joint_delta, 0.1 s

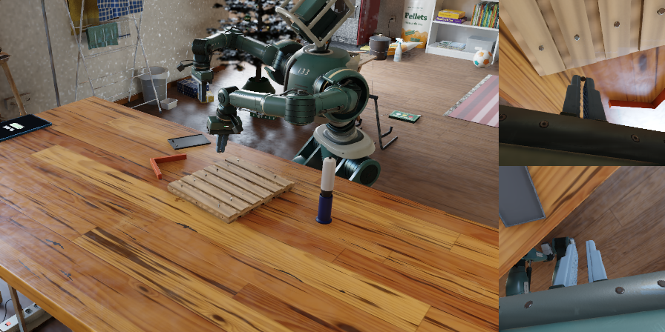R joints 109 69 -99 118 -80 95 -135, 384 -299 891, 0 -1 -100, 7 -100 1, 14. L joints 102 36 -102 109 -84 69 -22, 437 76 837, 9 -20 -98, 99 -6 10, 6. Torso joints 256. Base. Camera 965 1601 1592, -34 -82 -45, -93 38 2

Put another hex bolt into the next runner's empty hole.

R505498503498505506500500 L554514447513482581487494 T495 B500500500
